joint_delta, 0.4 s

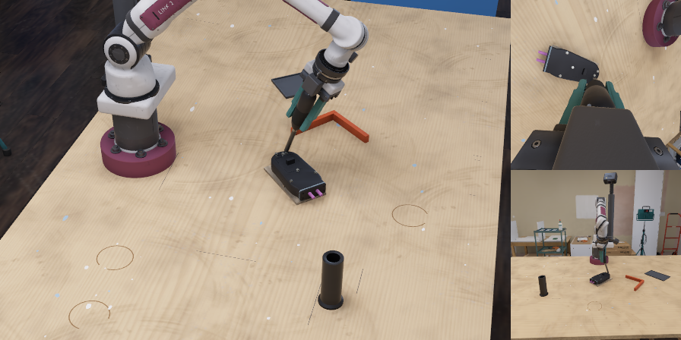R joints 1 40 81 -28 101 84, 373 4 163, -41 7 -91, -80 46 39, 32. Camera 686 -1460 1160, -21 77 -60, 96 26 -1

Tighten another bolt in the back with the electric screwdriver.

R439357680499336676468
